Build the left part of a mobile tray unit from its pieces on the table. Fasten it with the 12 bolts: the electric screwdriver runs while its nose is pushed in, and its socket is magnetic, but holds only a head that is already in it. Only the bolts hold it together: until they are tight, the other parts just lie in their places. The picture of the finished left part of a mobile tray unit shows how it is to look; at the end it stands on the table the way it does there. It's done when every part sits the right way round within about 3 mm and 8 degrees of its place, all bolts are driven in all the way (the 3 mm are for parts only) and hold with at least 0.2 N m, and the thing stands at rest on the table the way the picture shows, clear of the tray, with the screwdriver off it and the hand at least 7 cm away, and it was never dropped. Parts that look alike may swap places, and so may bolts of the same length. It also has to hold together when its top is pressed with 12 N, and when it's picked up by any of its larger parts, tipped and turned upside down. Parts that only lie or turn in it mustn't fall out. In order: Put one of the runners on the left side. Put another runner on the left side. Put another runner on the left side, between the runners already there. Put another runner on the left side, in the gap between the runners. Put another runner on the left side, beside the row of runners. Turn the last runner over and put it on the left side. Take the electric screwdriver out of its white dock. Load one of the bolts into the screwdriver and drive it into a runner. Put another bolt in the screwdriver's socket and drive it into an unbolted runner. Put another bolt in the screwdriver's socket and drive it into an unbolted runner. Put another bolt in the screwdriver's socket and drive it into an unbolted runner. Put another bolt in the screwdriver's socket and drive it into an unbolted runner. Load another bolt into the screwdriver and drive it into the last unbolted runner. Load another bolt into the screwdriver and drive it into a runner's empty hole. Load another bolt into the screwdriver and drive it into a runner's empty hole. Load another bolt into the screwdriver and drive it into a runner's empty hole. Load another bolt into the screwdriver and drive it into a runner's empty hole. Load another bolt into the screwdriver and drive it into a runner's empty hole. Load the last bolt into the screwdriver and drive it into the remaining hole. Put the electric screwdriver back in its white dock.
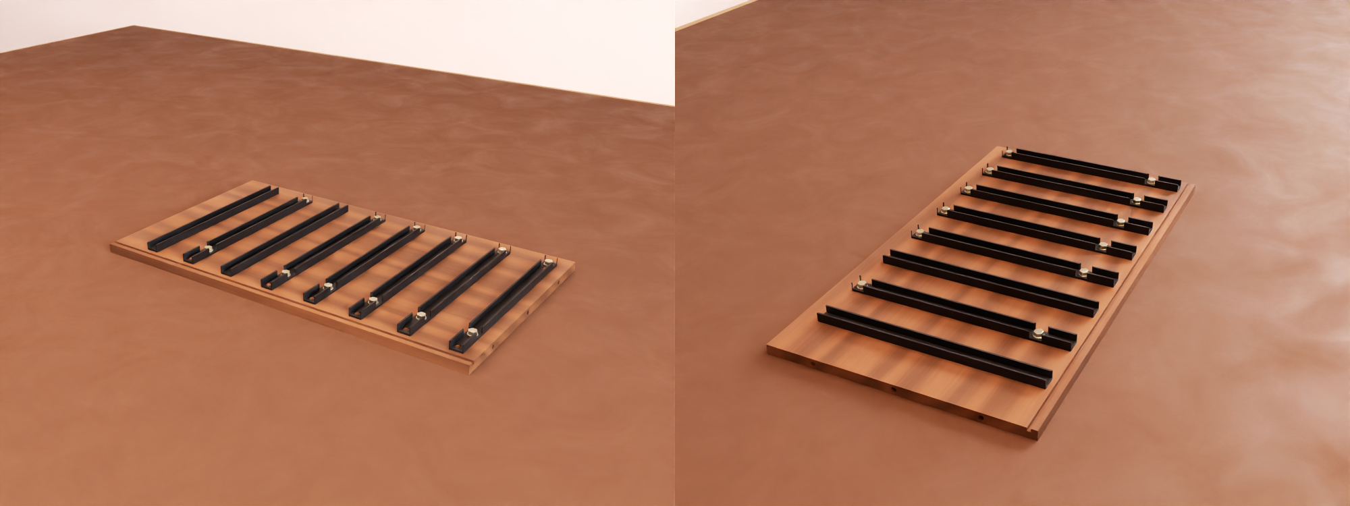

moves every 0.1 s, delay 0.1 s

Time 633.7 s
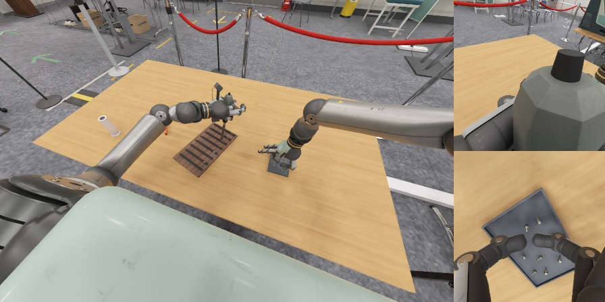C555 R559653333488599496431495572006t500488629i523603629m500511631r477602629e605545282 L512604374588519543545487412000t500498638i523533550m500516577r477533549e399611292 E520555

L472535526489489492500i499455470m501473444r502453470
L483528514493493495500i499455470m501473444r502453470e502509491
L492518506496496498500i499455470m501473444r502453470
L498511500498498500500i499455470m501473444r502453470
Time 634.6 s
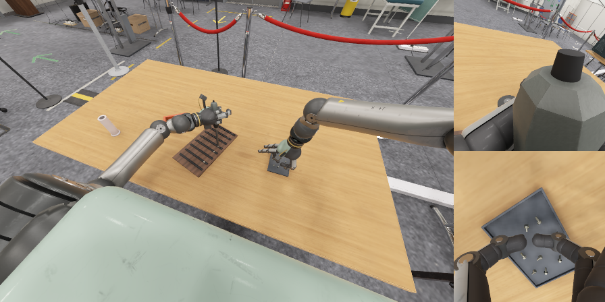C555 R559652333488599496431495572006t500488629i523603629m500511631r477602629e605545282 L500620385583515553555468423000t500498638i523533550m500516577r477533549e400616283 E520555

Li498455470m501473444r502453470
Li498455470m501473444r502453470
Li498455470m501473444r502453470
Li498455470m501473444r502453470
Li498455470m501473444r502453470
Li498455470m501473444r502453470
Li498455470m501473444r502453470
Li498455470m501473444r502453470
Li498455470m501473444r502453470
Li498455470m501473444r502453470
Li498455470m501473444r502453470
Li498455470m501473444r502453470
Li498455470m501473444r502453470
Li498455470m501473444r502453470
Li498455470m501473444r502453470
Li498455470m501473444r502453470
Li498455470m501473444r502453470
Li498455470m501473444r502453470
Li498455470m501473444r502453470
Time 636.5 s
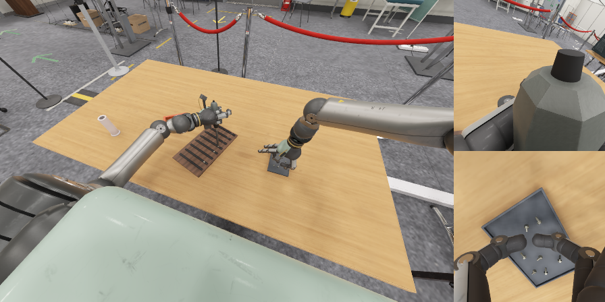C555 R559652333488599496431495572006t500488629i523603629m500511631r477602629e605545282 L500620385583515553555468423000t500498638i523533550m500516577r477533549e400616283 E520555

Li498455470m501473444r502453470
Li498455470m501473444r502453470
Li498455470m501473444r502453470
Li498455470m501473444r502453470
Li498455470m501473444r502453470
Li498455470m501473444r502453470
Li498455470m501473444r502453470
Li498455470m501473444r502453470
Li498455470m501473444r502453470
Li498455470m501473444r502453470
Li498455470m501473444r502453470
Li498455470m501473444r502453470
Li498455470m501473444r502453470
Li498455470m501473444r502453470
Li498455470m501473444r502453470
Li498455470m501473444r502453470
Li498455470m501473444r502453470
Li498455470m501473444r502453470
Li498455470m501473444r502453470
Li498455470m501473444r502453470
Li498455470m501473444r502453470
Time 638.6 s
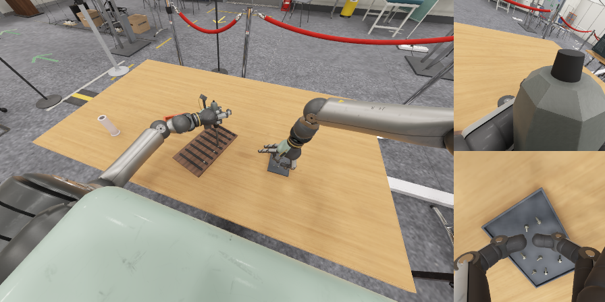C555 R559652333488599496431495572006t500488629i523603629m500511631r477602629e605545282 L500620385583515553555468423000t500498638i523533550m500516577r477533549e400616283 E520555

Li498455470m501473444r502453470
Li498455470m501473444r502453470
Li498455470m501473444r502453470
Li498455470m501473444r502453470
Li498455470m501473444r502453470
Li498455470m501473444r502453470
Li498455470m501473444r502453470
Li498455470m501473444r502453470
Li498455470m501473444r502453470
Li498455470m501473444r502453470
Li498455470m501473444r502453470
Li498455470m501473444r502453470
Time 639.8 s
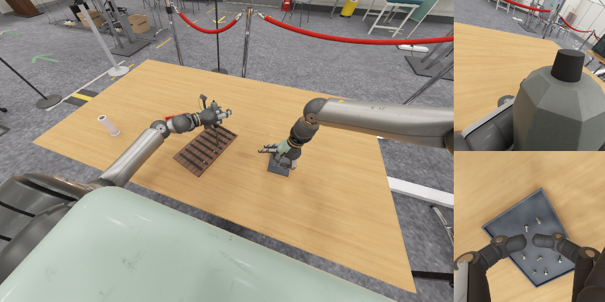C555 R559652333488599496431495572006t500488629i523603629m500511631r477602629e605545282 L500620385583515553555468423000t500498638i523533550m500516577r477533549e400616283 E520555

R501500498 Li498455470m501473444r502453470
R501502498 Li498455470m501473444r502453470
R501503498500501501500 Li498455470m501473444r502453470
R501504498 Li498455470m501473444r502453470
R501505498 Lt500485493i498455470m501473444r502453470
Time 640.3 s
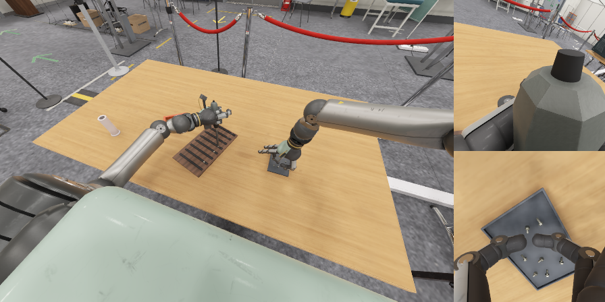C555 R559654333488599496431495573006t500488629i523603629m500511631r477602629e605546282 L500620385583515553555468423000t500498638i523533550m500516577r477533549e400616283 E520555

R500505498500501500500 Li498455470m501473444r502453470
R499504499 Li498455470m501473444r502453470
R499504499 Li498455470m501473444r502453470
R500505498 Li498455470m501473444r502453470
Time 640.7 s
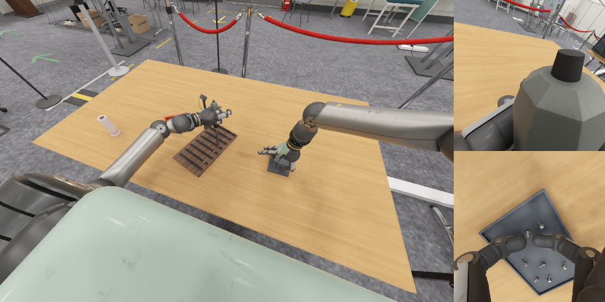C555 R559656332488599496432495573006t500488629i523603629m500511631r477602629e605547282 L500620385583515553555468423000t500498638i523533550m500516577r477533549e400616283 E520555

R501505498 Li498455470m501473444r502453470
R501503499 Li498455470m501473444r502453470
R500499499 Li498455470m501473444r502453470
Li498455470m501473444r502453470
Li498455470m501473444r502453470
